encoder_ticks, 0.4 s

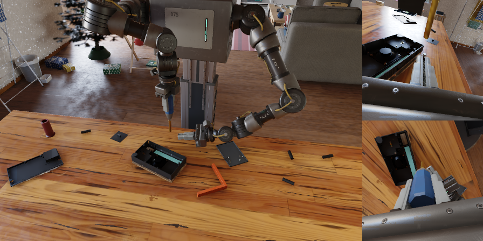R joints 105 0 -108 118 -67 5 132, 381 -20 264, 0 -1 -100, -97 26 0, 34. L joints 38 39 -102 98 13 18 -142, 371 25 93, 17 -97 -16, -99 -17 0, 2. Torso joints 825. Base. Camera 1221 291 892, -75 -23 -62, -28 96 -2
3239,2045,820,3394,1281,2103,3547,34,2479,2489,893,3162,2197,2250,430,2,825,0,0,2048

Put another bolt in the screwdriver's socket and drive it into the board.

3241,2045,821,3395,1280,2104,3549,0,2496,2443,886,3162,2201,2202,443,0,825,0,0,2048
